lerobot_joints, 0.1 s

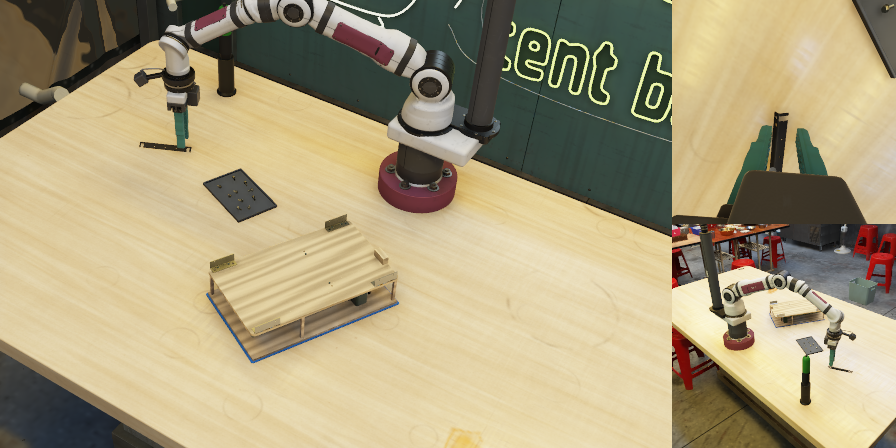R joints 70 62 61 -18 68 156, 186 -496 36, 0 0 -100, 90 44 0, 25. Camera 1498 624 1301, -66 -36 -66, -52 85 5
{"j1.pos": 69.6, "j2.pos": 62.0, "j3.pos": 60.5, "j4.pos": -18.1, "j5.pos": 67.6, "j6.pos": 155.8, "grip.pos": 31}

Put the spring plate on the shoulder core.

{"j1.pos": 69.8, "j2.pos": 63.3, "j3.pos": 60.3, "j4.pos": -17.8, "j5.pos": 65.6, "j6.pos": 156.7, "grip.pos": 31}
